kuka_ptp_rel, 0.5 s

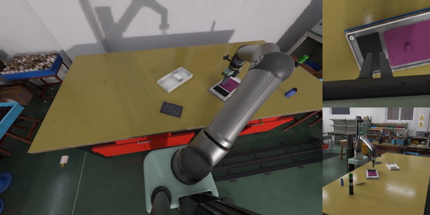R joints 55 46 23 72 -19 64 -50, 517 -418 89, 1 -1 -100, 34 -94 1, 13. Torso joints 406. Base. Camera 2 139 645, 55 -9 -83, -16 -99 0

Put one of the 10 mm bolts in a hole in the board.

PTP_REL {A1 -3.75, A2 -13.29, A3 -1.24, A4 21.01, A5 4.45, A6 -8.43, A7 17.36}
